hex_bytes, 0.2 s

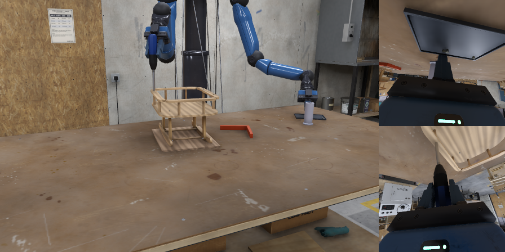R -147 64 1338, -13 78 -61, 98 0 -21, 36. L 612 375 1629, -12 77 -63, 98 0 -19, 0. Base. Camera 406, 0 26 96, 100 0 0

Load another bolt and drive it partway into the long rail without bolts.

7DF7F67D2800800800FF2800800800800800800FF2800800800
